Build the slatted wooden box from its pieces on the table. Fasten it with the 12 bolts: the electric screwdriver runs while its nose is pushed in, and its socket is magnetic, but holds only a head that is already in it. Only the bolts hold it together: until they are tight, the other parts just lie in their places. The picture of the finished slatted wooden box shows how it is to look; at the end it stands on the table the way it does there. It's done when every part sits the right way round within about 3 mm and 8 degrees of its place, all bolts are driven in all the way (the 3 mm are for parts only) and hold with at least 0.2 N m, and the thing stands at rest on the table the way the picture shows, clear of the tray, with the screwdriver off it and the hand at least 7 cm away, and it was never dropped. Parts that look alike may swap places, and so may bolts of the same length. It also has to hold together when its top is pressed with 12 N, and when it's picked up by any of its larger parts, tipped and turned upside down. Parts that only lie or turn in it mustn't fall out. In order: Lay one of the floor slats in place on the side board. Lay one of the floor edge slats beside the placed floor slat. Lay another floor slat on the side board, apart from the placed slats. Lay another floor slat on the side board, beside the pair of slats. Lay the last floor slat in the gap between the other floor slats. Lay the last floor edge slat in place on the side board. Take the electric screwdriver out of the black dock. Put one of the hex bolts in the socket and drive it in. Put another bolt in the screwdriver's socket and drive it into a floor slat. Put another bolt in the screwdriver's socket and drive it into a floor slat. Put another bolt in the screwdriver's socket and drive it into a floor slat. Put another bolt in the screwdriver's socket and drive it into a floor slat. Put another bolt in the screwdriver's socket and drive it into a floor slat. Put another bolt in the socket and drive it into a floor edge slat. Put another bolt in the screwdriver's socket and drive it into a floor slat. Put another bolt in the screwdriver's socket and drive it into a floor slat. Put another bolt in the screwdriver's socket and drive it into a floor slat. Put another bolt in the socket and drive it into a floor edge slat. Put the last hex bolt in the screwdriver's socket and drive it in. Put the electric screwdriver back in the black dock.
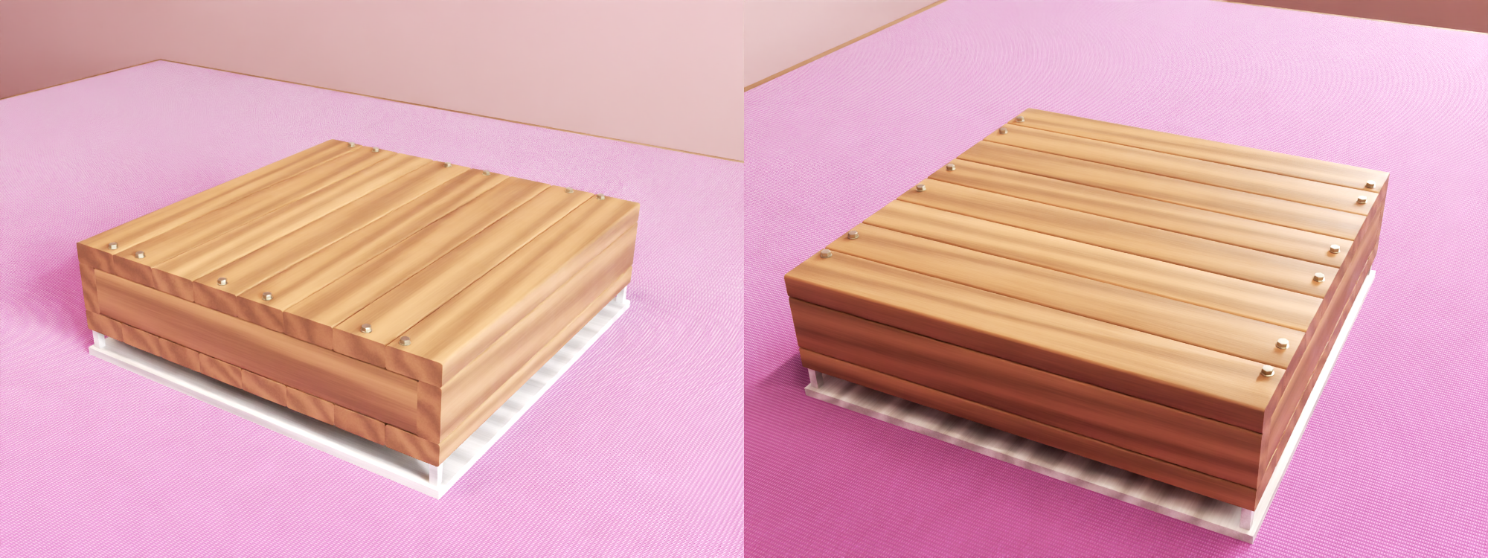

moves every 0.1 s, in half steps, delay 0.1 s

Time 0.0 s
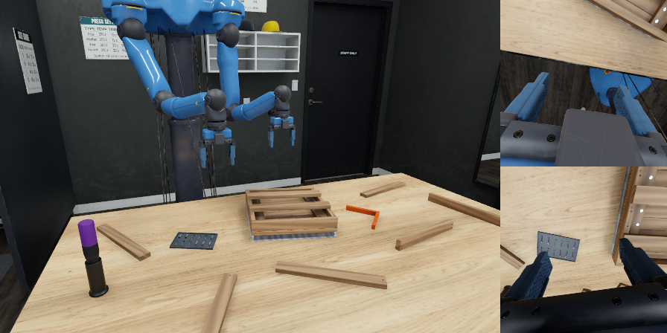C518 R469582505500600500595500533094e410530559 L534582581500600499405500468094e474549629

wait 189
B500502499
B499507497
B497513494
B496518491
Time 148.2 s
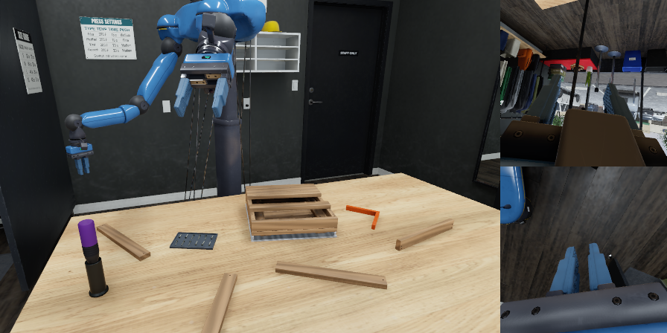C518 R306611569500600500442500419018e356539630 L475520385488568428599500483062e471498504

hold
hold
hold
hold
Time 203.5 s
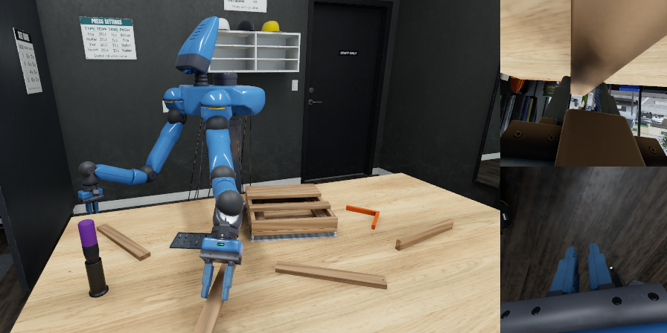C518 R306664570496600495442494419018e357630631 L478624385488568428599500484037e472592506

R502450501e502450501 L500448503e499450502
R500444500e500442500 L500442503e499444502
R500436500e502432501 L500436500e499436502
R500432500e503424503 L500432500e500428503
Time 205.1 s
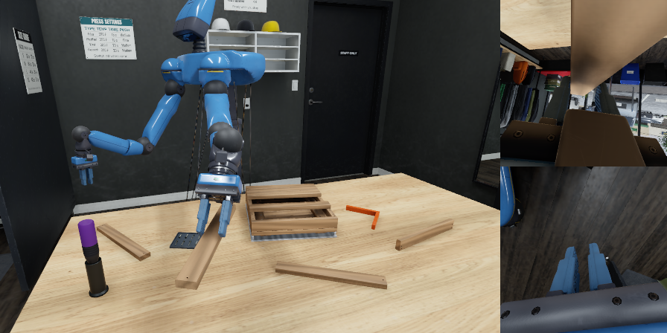C518 R306624570496600495442494419018e357592631 L478584385488568428599500484037e472553506

hold
hold
hold
hold
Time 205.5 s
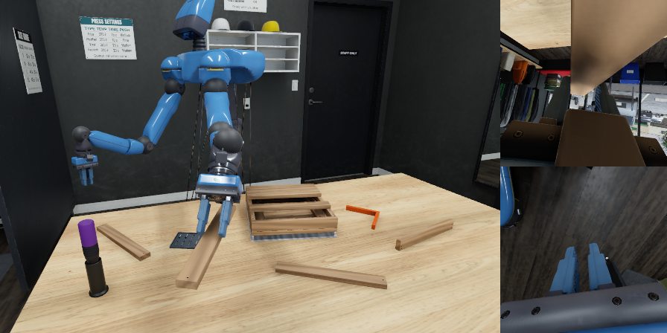C518 R306625570496600495442494419018e357592631 L478584385488568428599500484037e472554506

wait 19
B498500501
B491498504
B481496509
B470494514
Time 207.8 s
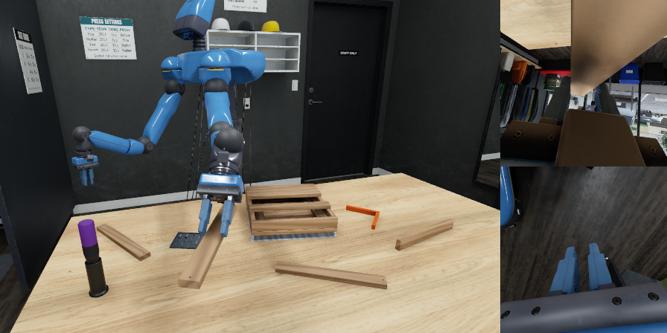C518 R309625571497600496443495418018e359592633 L483585388490569428599500485037e477553509

B461493518
B453491522
B446489526
B441487528
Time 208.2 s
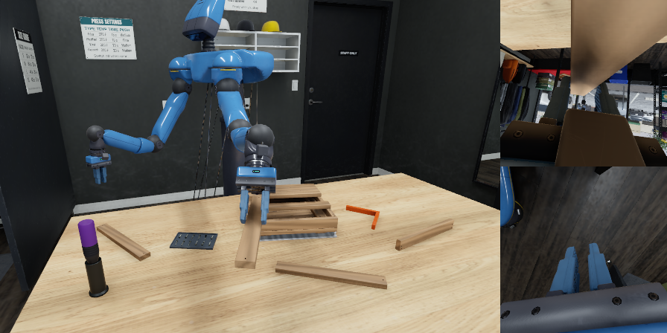C518 R328625578497600495449494414018e374592644 L515584408494568427600500492037e499553528

B438487529
B436487531
B435486531
B438487530
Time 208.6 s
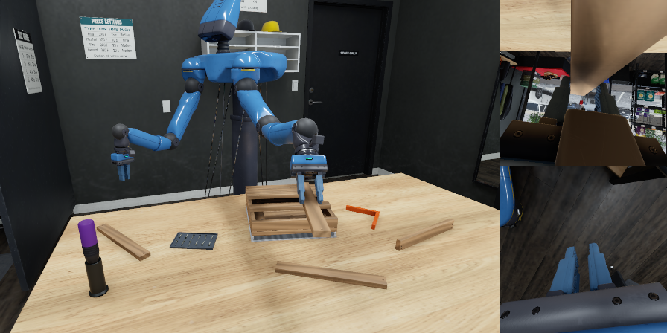C518 R353624591497600495457494410018e392592660 L554584439501568427600500501037e527553556

B442488528
B446489525
B453490522
B462492519
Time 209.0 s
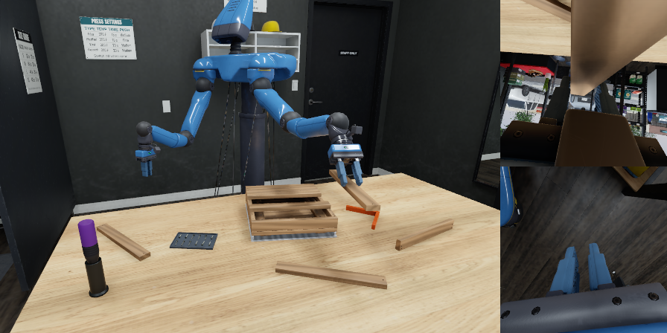C518 R371624602497600494464494407018e406592675 L583584465506568427600500508037e549553582

B471494514
B481497509
B491499504
hold
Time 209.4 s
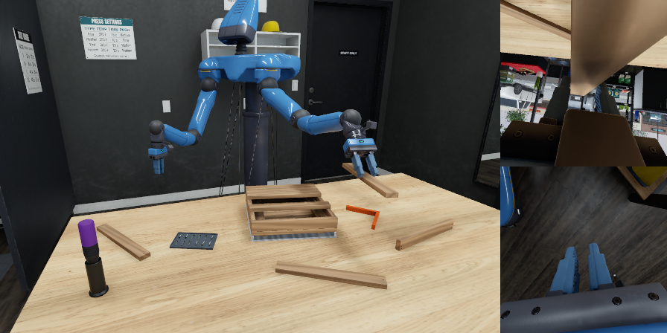C518 R380624609498600494467494406018e411592681 L597583479509568427599500512037e557554593

hold
hold
hold
hold
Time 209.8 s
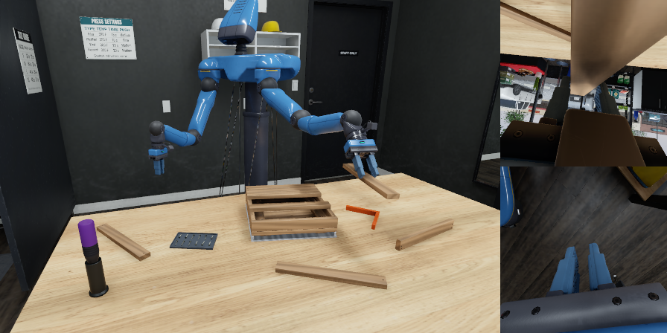C518 R380625608498600494467494406018e411592681 L596584478509568428599500512037e557553593

hold
hold
hold
hold
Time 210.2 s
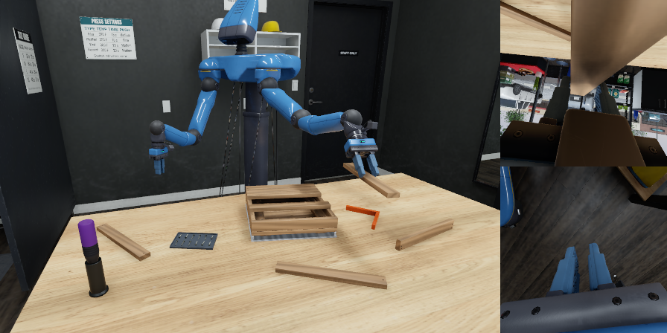C518 R380624608498600494467494406018e411592681 L597584479509568427599500512037e557553593

hold
hold
hold
hold
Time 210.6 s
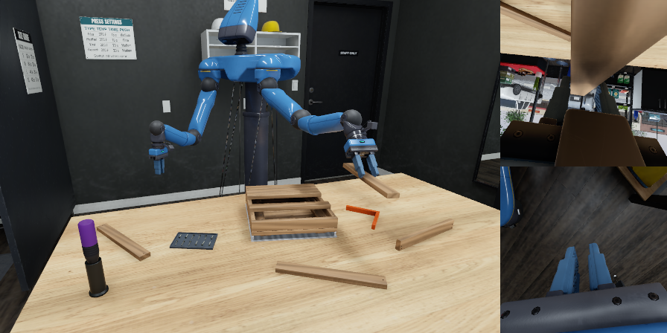C518 R380625608498600494467494406018e411592681 L597584479509568427599500512037e557553593

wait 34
R501498498500500500540 L497498500
R506496492498504496540 L488496503497506500500
R512492482496510489540 L472496509494512501500
R522486466494516482540 L450494514489520501500
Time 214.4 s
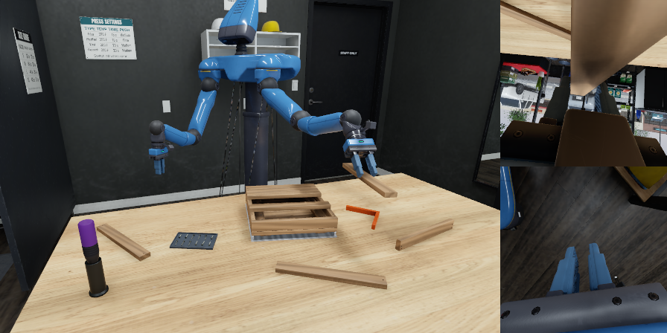C518 R382624606501600493463494407028e411591680 L594583479506567426600500508037e557557594

R532480451490522474540 L428492519483530502500
R542474439487526469528 L410492525479538501500
R544470433485530465500 L398490531476544501500
R545468428484532462500 L393488534475546503500
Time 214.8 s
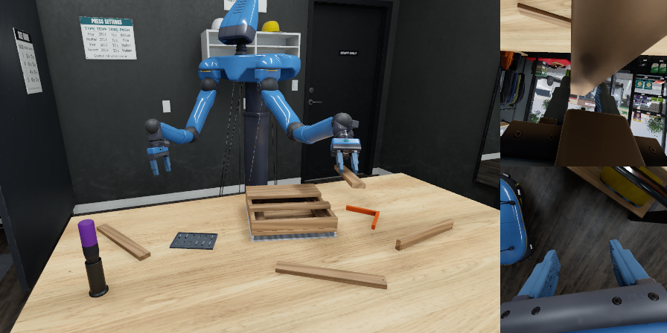C518 R390619593521596482445496417071e408585674 L575582485484555418598500481037e552573602

R543466427484532462500 L392486536475546503500
R544462425485532465500 L390488538475548503500
R544462425485532465500 L389490539475548503500
R543464424484534462500 L388490541476546504500
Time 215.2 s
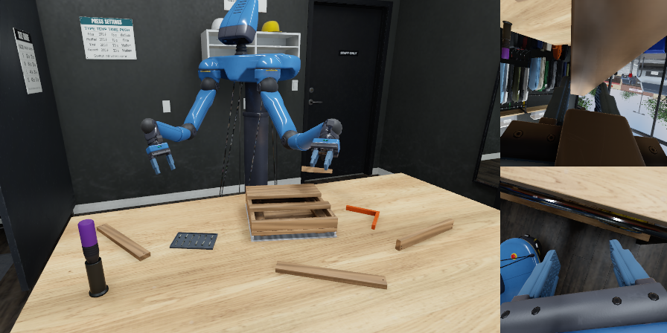C518 R400611577540585465427506432071e407580669 L551579493455539420586494449037e547583609

R541464423483534461500 L389490542478546502500
R541464423483532463500 L395490541476546501500
R542462426483532463500 L397490543475546503500
R540462424483534463500 L397490543475548503500
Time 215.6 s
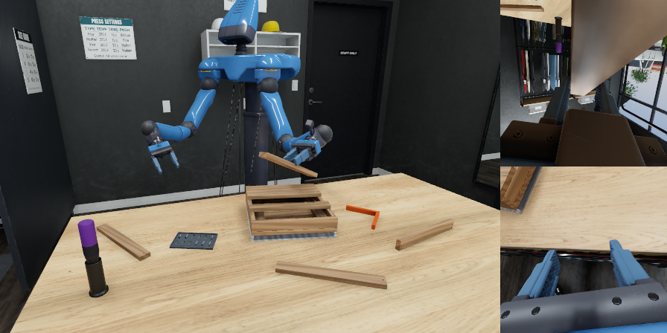C518 R409603559550566445416522451071e408577666 L528577503429525434564484425037e542587612

R539462426483534463500 L394492543476548501500
R536462426483532463500 L392490544478546502500
R538464428483532463500 L392488544476546504500
R537466425486534463500 L394490543475546503500
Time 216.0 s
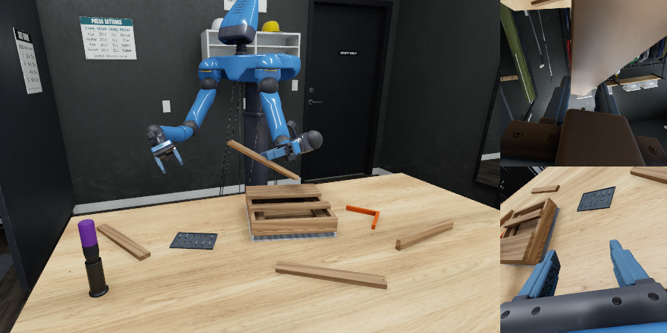C518 R418594541549542424415544470071e412575663 L502575513408513462532467411037e537588611

R538468428485532465500 L399490539476544501500
R531470435485530467500 L412494537479540501500
R524474448488526473500 L429496530483534502500
R518482465491518482500 L450496524489524501500
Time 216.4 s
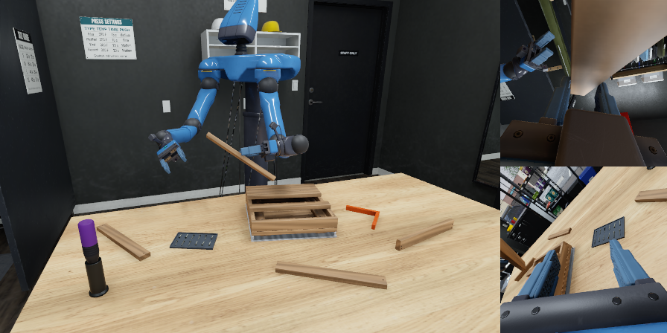C518 R425588528540525412422561482071e417571658 L484574521401508488507454412037e531585606

R511488480495510491500 L469494516492514501500
R505494494498506496500 L485496509
L497498503500502500500
hold
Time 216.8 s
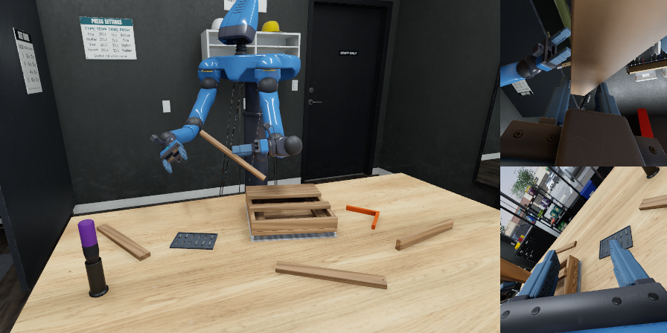C518 R425587526537522410424563484071e419571657 L481574522401508492503452412037e529584605

hold
hold
hold
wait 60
B502500499
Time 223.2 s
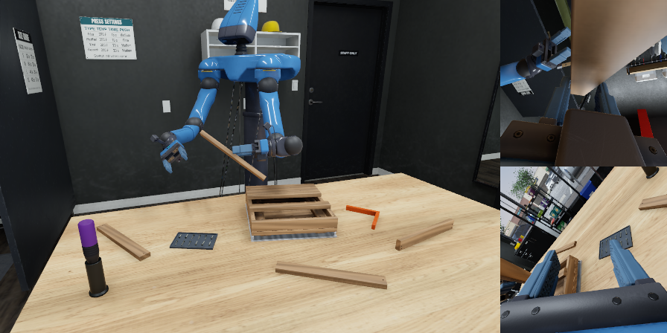C518 R425587526537522410424562484071e419571657 L481574522401508492503452412037e529583605

B505500497
R498500499 B509499494
B513499492
B516499490
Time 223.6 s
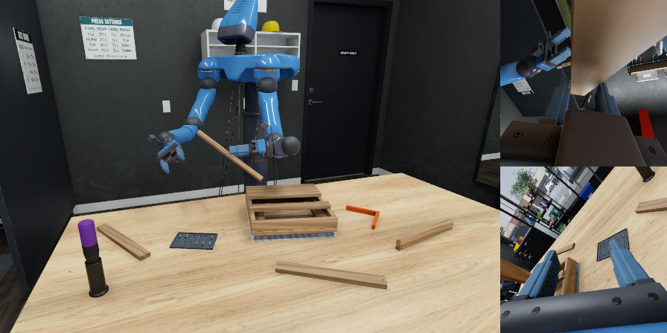C518 R419587524535522409423562485071e415570656 L474574519401508494502452412037e525584601

B519499489
B522499487
B525499485
B527498483
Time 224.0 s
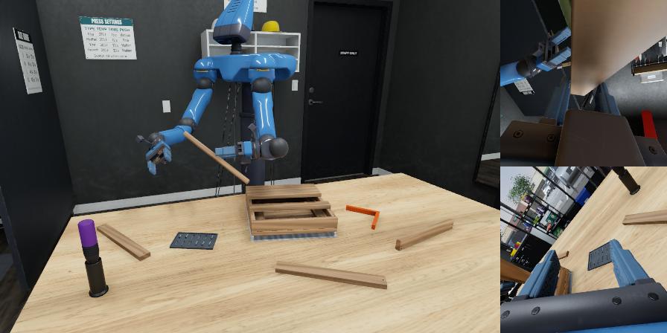C518 R404587519531522408423562489071e407570651 L460574512400508498498452412037e514583592

B529498482
B531498481
B532498480
B533497480
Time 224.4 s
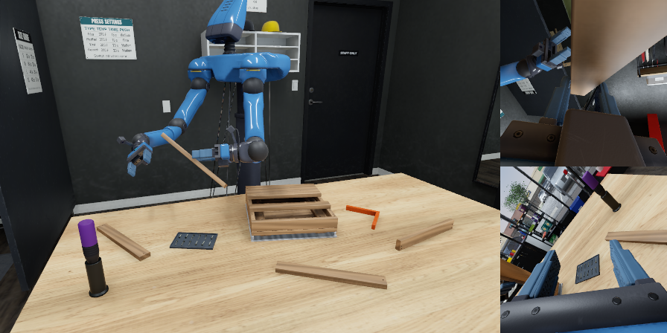C518 R383587514526522406422562494071e395570646 L438574503400508504493452413037e498583581

B533498480
B534498479
B533498479
B532498481
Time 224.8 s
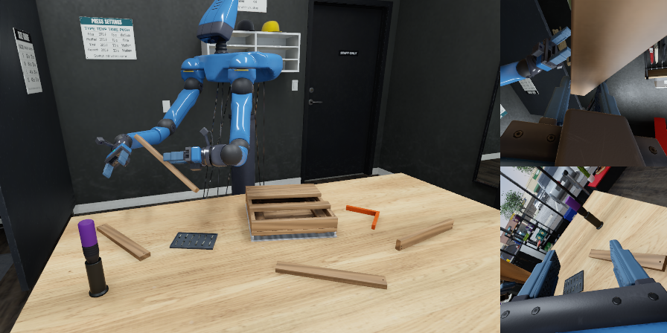C518 R361587509520522405422563498071e381570640 L415574495401508510487452413037e480583569

B531498482
B529498482
B527498483
B524498485
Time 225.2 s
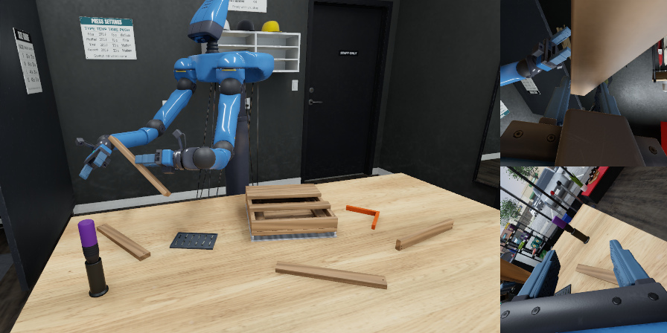C518 R342587507515522404422563503071e368570636 L396574490402508516482452414037e464583560

B522499487
B519499488
B516499490
B512499493
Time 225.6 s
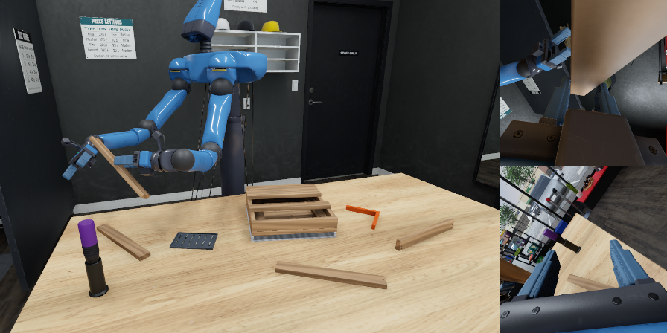C518 R331588506512522403422563505071e360570634 L384574487402508519480452415037e453583554

B508500495
B504500497
hold
hold
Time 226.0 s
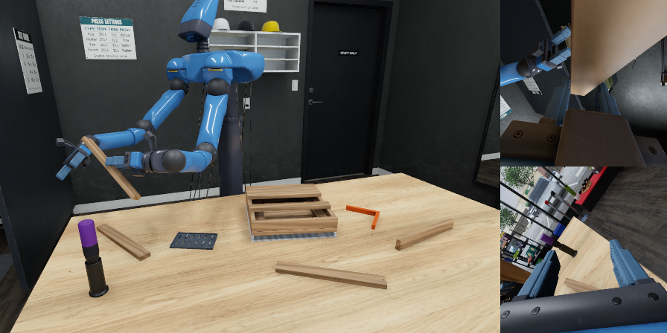C518 R328587505511522403422562506071e358570634 L380574487402508520479452415037e450583553

hold
hold
hold
hold
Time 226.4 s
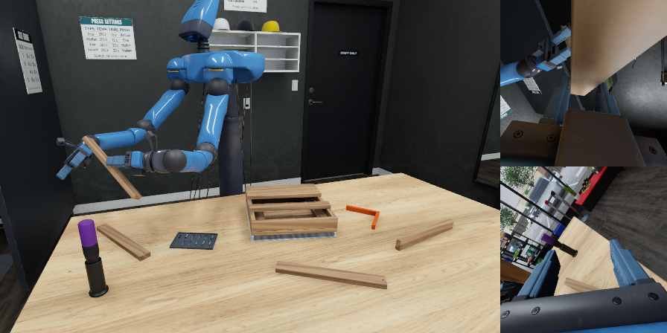C518 R328587505511522403422563506071e358570634 L380574487402508520479452415037e450583553

hold
hold
hold
hold
hold
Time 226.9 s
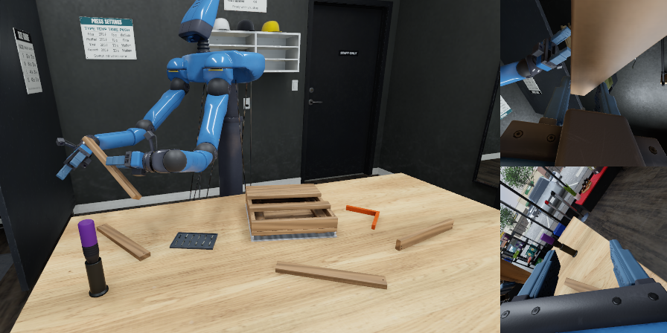C518 R328587505511522403422562506071e358570634 L381574487402508520479452415037e450583553

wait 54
L508496496497500500500
L520494488494498498500
L538490474487498494500
L556486463481498492500
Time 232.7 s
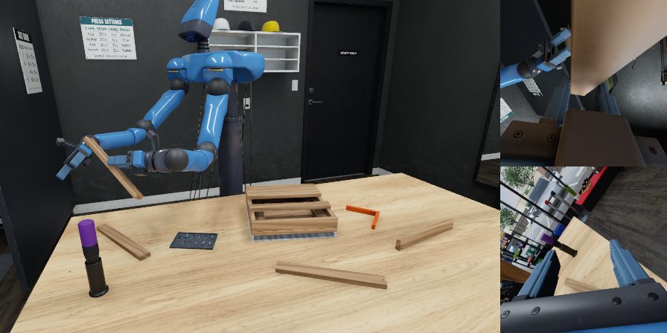C518 R328587505511522403422563506071e358570634 L387572482402512518478446418037e452582551

L573484454473496489500
L584486450468496485500
L590486452465498482500
L595486456462500480500
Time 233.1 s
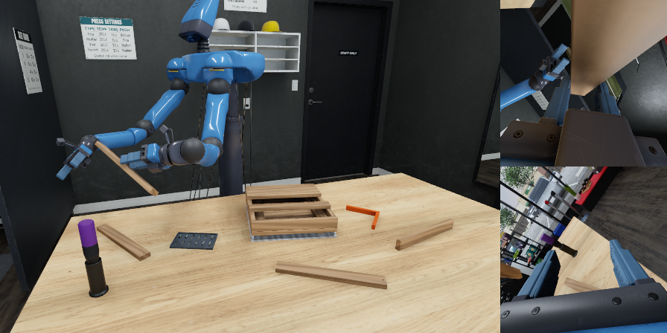C518 R328587505511522403422562506071e358570634 L403570473404525512474433431037e459574543

L598488455461500479500
L597490452462502477500
L598490455462504477500
L597490460462504474500
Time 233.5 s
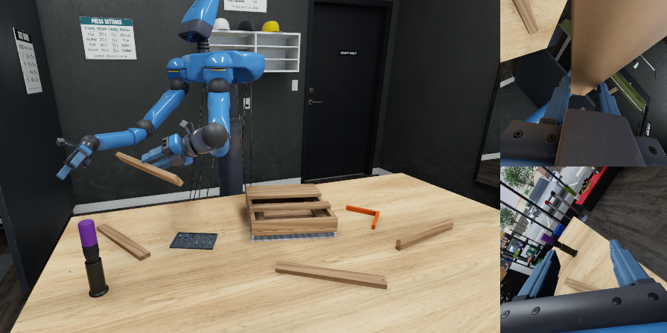C518 R328587505511522403422562506071e358570634 L424568462410543503461421454037e469563537

L597492460460506473500
L598490461460508470500
L600490462461510469500
L598492464462512467500
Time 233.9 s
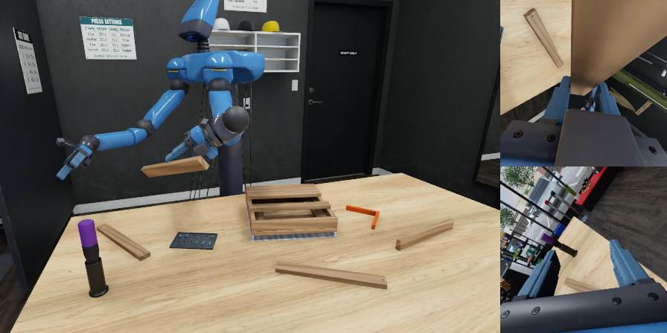C518 R328587505511522403422562506071e358570634 L446566453421561493441422481037e477551533

L596496467465516467500
L593500470466516465500
L591500473469518462500
L590500477472520462500
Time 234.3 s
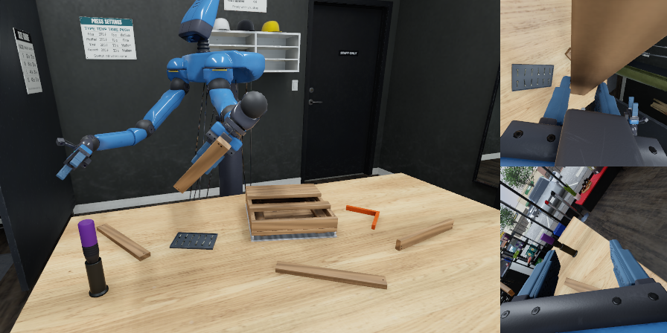C518 R328587505511522403422562506071e358570634 L467567446438577484421439508037e483539531

L591500483473520460500
L590504487476522460500
L584508491479524460500
L579510494481524459500
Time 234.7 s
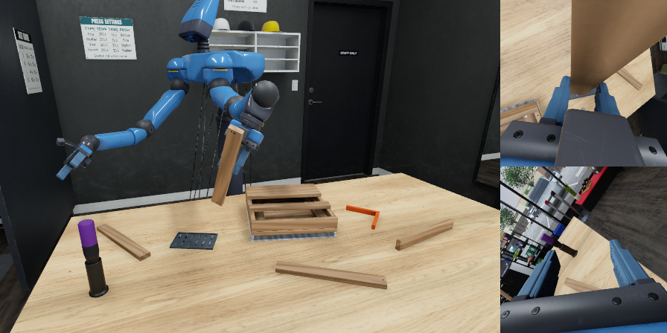C518 R328587505511522403422562506071e358570634 L487567443460589478411468532037e487532531

L575514499485524457500
L573514505488526457500
L569516509493528458500
L570520512495528458500
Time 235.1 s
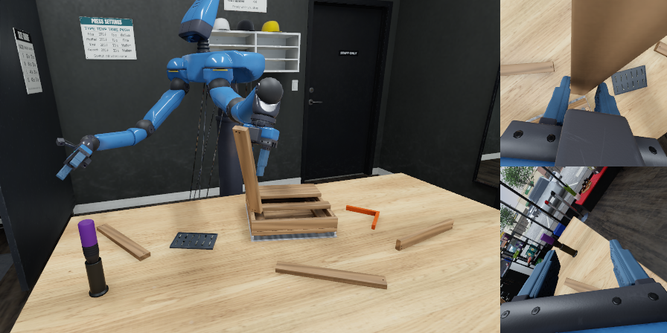C518 R328587505511522403422562506071e358570634 L504571444485596475414500552037e488536532

L567522518498528458500
L562522524503526458500
L556524529507526457500
L552528537511528458500
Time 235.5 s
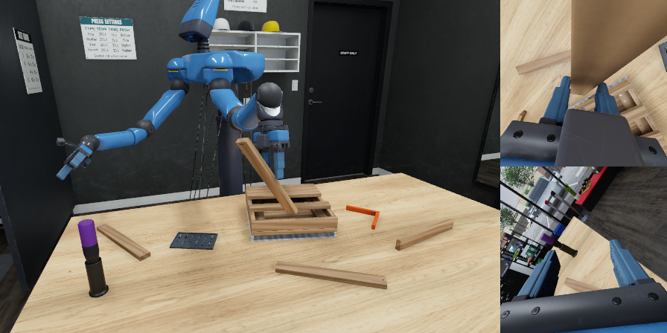C518 R328587505511522403422562506071e358570634 L518576449512596476431525568037e487546534

L549530542514528460500
L548530546517526460500
L543532552520524459500
L540534558523524462500
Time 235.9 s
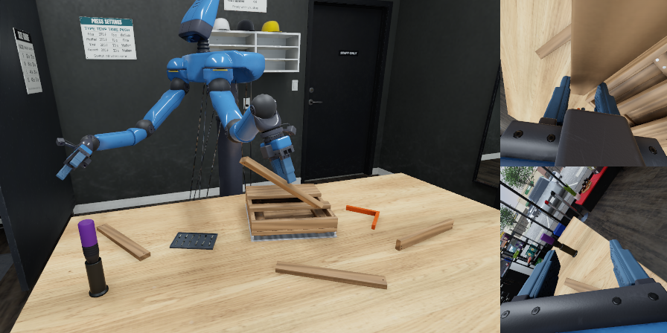C518 R328587505511522403422562506071e358570634 L529583459537591483456533584037e484560539

L537536563527522463500
L530536568530520465500
L524540573533520468500
L520544577535518469500
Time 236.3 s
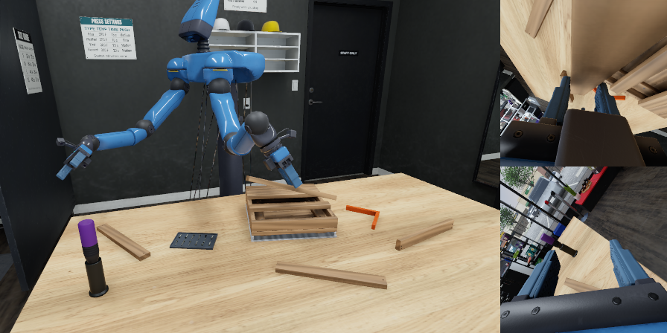C518 R328587505511522403422562506071e358570634 L537591474558581495479521595037e481574547

L512542574533514472500
L507538567529510477500
L501528552523506485500
L498518534513504493500
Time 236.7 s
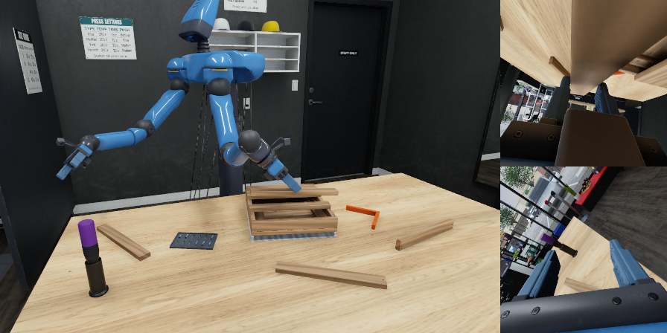C518 R328587505511522403422562506071e358570634 L539599489572569506490501599037e476586557

L499508517505502497500
hold
hold
hold
hold
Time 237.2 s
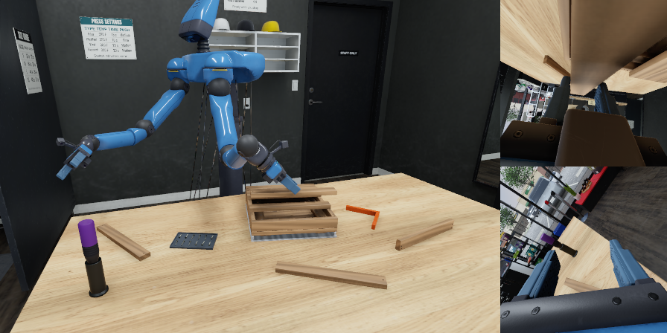C518 R328587505511522403422562506071e358570634 L539600490573569507491500600037e476588558

hold
L499498502
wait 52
L500506500
L502526501501500498500
L502546501
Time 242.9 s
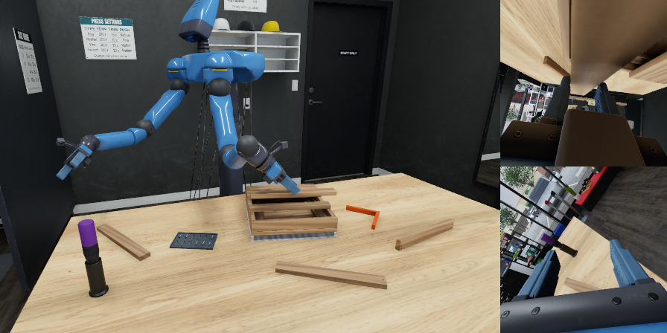C518 R328587505511522403422562506071e358570634 L539603490573568507491500600037e476588559

L501558498
L500560497500502500500
L497548500
L496528505
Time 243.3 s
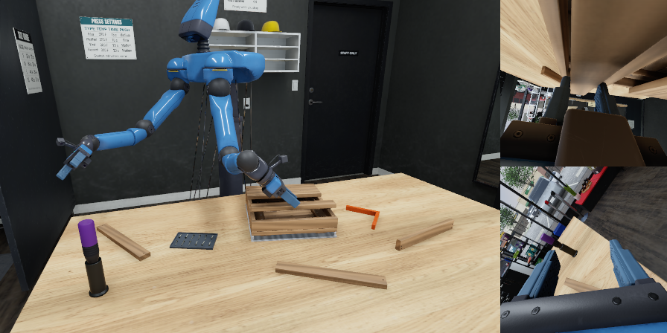C518 R328587505511522403422562506071e358570634 L539616490573568507491500600037e475590562

L497512507
L498504509
hold
L500500503
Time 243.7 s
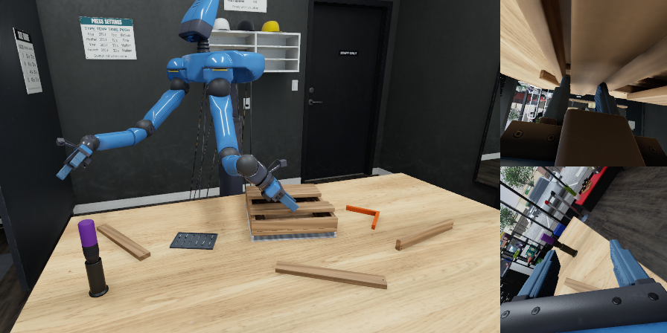C518 R328587505511522403422562506071e358570634 L538617491573568507491500600037e474592563

L502502501
L502504501
hold
hold
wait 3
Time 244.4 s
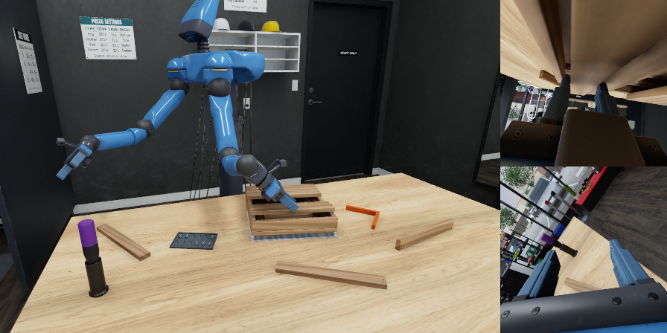C518 R328587506511522403422563506071e358570634 L538617491573568507491500600037e474592563

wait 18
L500502503
L499500504
hold
L499498502
hold
L500500503
hold
